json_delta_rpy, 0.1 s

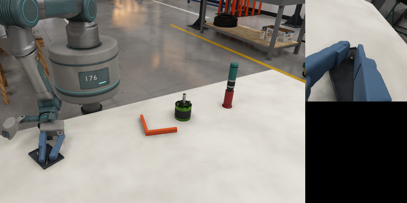R 517 -293 21, 90 -26 -36, -25 -96 9, 15. Base. Camera 1274 -270 635, -77 40 -50, 46 89 1

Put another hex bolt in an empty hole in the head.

{"arm": {"position": {"x": 0.2, "y": -0.3, "z": -0.4}, "rotation": {"roll": 0.1, "pitch": -0.2, "yaw": 0.0}, "grip": 0.08}}
